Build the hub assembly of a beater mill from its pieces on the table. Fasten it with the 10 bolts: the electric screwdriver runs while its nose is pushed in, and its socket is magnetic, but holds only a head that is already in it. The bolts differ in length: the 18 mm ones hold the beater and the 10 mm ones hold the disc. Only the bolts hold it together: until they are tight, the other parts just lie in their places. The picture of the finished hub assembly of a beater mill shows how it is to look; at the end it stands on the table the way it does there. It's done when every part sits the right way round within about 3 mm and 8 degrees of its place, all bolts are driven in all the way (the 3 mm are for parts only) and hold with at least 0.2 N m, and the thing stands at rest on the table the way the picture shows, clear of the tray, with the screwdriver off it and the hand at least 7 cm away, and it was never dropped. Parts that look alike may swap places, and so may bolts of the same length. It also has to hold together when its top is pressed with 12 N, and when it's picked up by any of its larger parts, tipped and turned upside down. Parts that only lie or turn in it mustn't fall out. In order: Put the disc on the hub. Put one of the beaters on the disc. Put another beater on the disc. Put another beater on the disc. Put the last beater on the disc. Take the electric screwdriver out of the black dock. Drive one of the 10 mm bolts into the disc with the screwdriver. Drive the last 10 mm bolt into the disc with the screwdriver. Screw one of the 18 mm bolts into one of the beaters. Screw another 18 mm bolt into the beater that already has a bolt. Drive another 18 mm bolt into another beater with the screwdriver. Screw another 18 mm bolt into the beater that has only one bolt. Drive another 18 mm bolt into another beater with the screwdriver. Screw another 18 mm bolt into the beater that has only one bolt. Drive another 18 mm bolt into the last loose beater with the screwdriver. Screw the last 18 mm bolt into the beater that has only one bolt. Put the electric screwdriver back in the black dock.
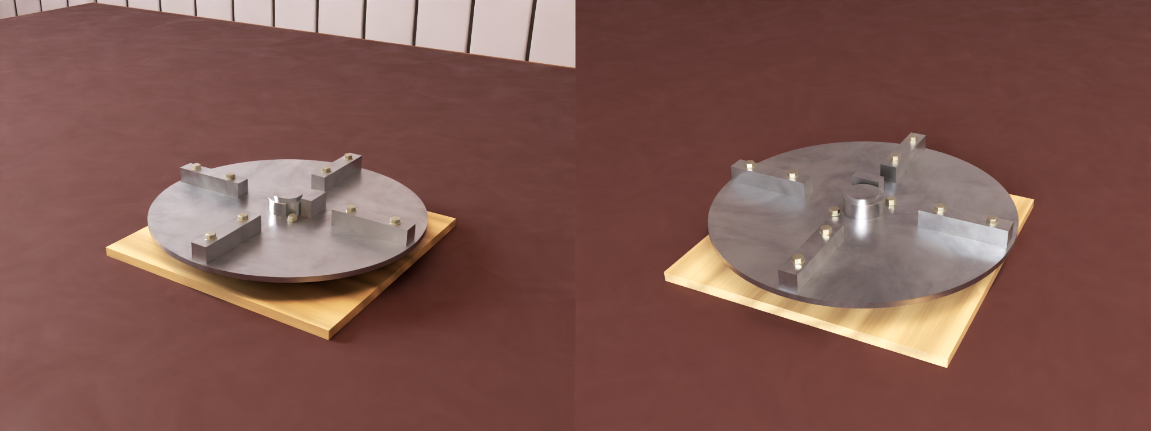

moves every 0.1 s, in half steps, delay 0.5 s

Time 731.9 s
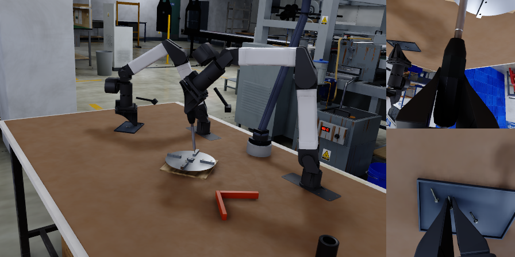C519 R442635648502600500518500402001 L500586564432567529461500408028

L514478494509500521500
L511480497508500518500
L507482499
L504486497504500509500
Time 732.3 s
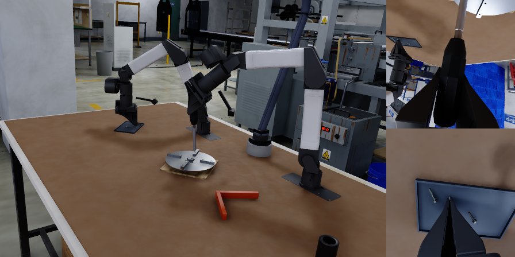C519 R442635648502600500518500402002 L503585562426560531461500408028

L507502499502500501500
L515526497498500492500
L525552491493500483500
L536578483489500474500
